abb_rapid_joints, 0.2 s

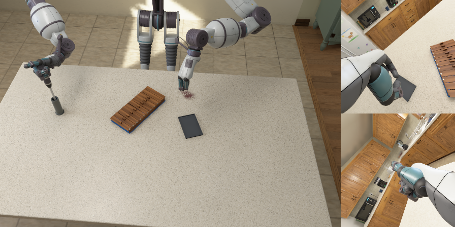R joints 77 73 -105 110 -38 -61 -142, 710 -445 324, 92 40 1, 40 -91 -5, 0, tips 85 117 98, 32 44 79, 7 42 72. L joints 39 51 -42 123 36 -75 41, 592 201 214, 0 0 -100, -98 21 0, 0, tips 24 -43 133, 27 -74 135, 9 -54 93. Torso joints 561. Base. Camera 1721 210 1376, -63 -4 -77, -8 100 1
T_ROB_R: MoveAbsJ [76.9,73.3,-105.0,110.3,-38.3,-61.1,-142.5], vmax, fine, tool0;
T_ROB_R: g_MoveTo 0.0;
T_ROB_R: Set_thumb [84.6,117.2,98.4];
T_ROB_R: Set_index [31.6,43.9,79.0];
T_ROB_R: Set_middle [6.6,42.5,71.9];
T_ROB_L: MoveAbsJ [39.1,51.5,-42.0,122.6,35.6,-74.8,41.0], vmax, fine, tool0;
T_ROB_L: g_MoveTo 0.4;
T_ROB_L: Set_thumb [23.8,-43.0,132.9];
T_ROB_L: Set_index [26.7,-73.8,135.1];
T_ROB_L: Set_middle [8.9,-53.8,92.6];
Set_torso [560.7];
Set_base [0.0,0.0,0.0];

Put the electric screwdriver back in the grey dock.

T_ROB_R: MoveAbsJ [75.7,72.5,-105.2,109.1,-39.2,-61.4,-141.6], vmax, fine, tool0;
T_ROB_R: Set_thumb [83.4,118.2,98.3];
T_ROB_R: Set_index [32.0,46.2,75.6];
T_ROB_R: Set_middle [6.9,46.5,68.9];
T_ROB_L: MoveAbsJ [39.1,51.5,-42.0,122.6,35.6,-74.9,41.0], vmax, fine, tool0;
T_ROB_L: g_MoveTo 0.0;
T_ROB_L: Set_thumb [23.9,-43.2,133.1];
T_ROB_L: Set_index [26.5,-73.3,135.1];
T_ROB_L: Set_middle [8.9,-53.4,92.2];
Set_base [0.1,-0.1,0.0];
